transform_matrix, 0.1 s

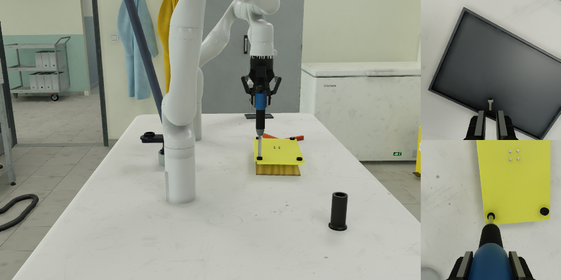R 320 -130 1028, 0 0 -100, 98 -17 0, 37. L 410 725 804, 0 0 -100, 86 51 0, 11. Camera 166 -1569 1303, -1 96 -28, 100 1 -1
right matrix: 0.173 0.985 -0.003 0.320 0.985 -0.173 0.001 -0.130 0.000 -0.004 -1.000 1.028; gripper: 0.037
left matrix: -0.510 0.860 0.000 0.410 0.860 0.510 -0.001 0.725 0.000 0.000 -1.000 0.804; gripper: 0.011

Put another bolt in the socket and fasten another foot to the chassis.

right matrix: 0.173 0.985 -0.004 0.320 0.985 -0.173 0.001 -0.131 0.000 -0.004 -1.000 1.029; gripper: 0.000
